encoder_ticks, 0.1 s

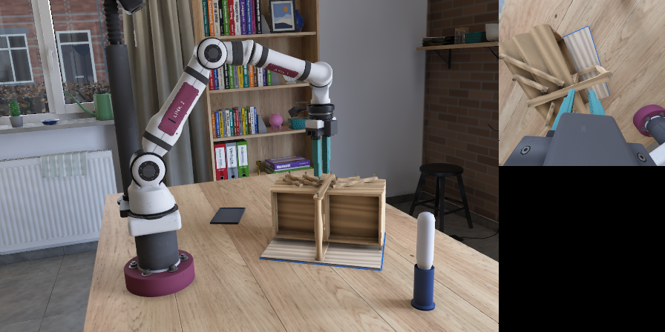R joints 0 28 82 -23 82 37, 442 3 228, 0 0 -100, -87 -50 0, 26. Camera -18 -1036 523, 24 94 -23, 96 -26 -6
2045,2368,2982,1782,2985,2467,26

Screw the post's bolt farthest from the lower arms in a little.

2102,2323,3069,1794,2937,2344,26
